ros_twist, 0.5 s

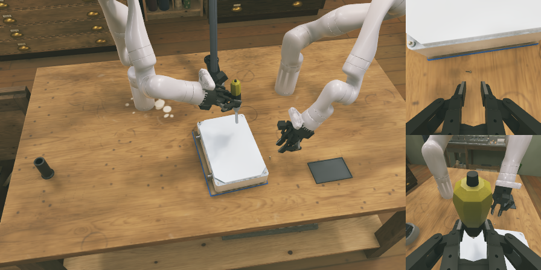R 340 8 270, -19 85 -49, 98 22 1, 32. L 426 201 72, -3 -46 -89, -100 5 0, 28. Camera 1148 -214 1131, -61 8 -79, 14 99 0

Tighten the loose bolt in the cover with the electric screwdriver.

right_twist: {linear: {x: -0.098, y: -0.170, z: -0.019}, angular: {x: -0.15, y: -0.03, z: 0.16}}
right_gripper: {position: 0.000}
left_twist: {linear: {x: 0.004, y: -0.047, z: -0.005}, angular: {x: 0.65, y: -0.05, z: -0.05}}
left_gripper: {position: 0.028}
